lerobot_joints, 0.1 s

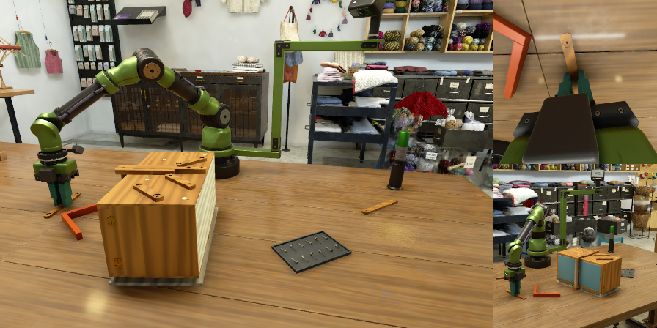R joints 24 52 -30 80 11 65 -88, 371 -349 13, 0 0 -100, 16 -99 0, 15. Camera 1021 324 400, -93 -19 -33, -21 98 1
{"j1.pos": 24.3, "j2.pos": 52.1, "j3.pos": -30.3, "j4.pos": 80.4, "j5.pos": 11.2, "j6.pos": 65.1, "j7.pos": -88.3, "grip.pos": 16}

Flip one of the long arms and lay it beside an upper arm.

{"j1.pos": 24.1, "j2.pos": 50.9, "j3.pos": -30.6, "j4.pos": 80.1, "j5.pos": 10.1, "j6.pos": 66.6, "j7.pos": -88.4, "grip.pos": 0}
